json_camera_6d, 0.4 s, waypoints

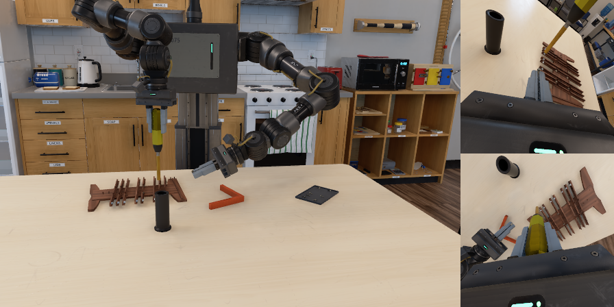R -220 -75 1167, -2 96 26, -98 -7 19, 29. L -107 63 1220, -90 42 -10, -33 -51 79, 2. Base. Camera 503, 2 -96 -27
{"right": {"position": [-0.220, -0.075, 1.167], "rotation": [-0.197, 0.256, -0.946, -0.980, -0.069, 0.186], "gripper": 0.029}, "left": {"position": [-0.107, 0.063, 1.220], "rotation": [-0.282, -0.747, -0.602, -0.329, -0.514, 0.792], "gripper": 0.002}, "base": [0.000, 0.000, 0.000]}

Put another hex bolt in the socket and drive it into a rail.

{"right": {"position": [-0.220, -0.076, 1.167], "rotation": [-0.197, 0.256, -0.946, -0.980, -0.069, 0.186], "gripper": 0.000}, "left": {"position": [-0.178, 0.105, 1.214], "rotation": [-0.198, -0.919, -0.341, -0.244, -0.291, 0.925], "gripper": 0.000}, "base": [0.000, 0.000, 0.000]}
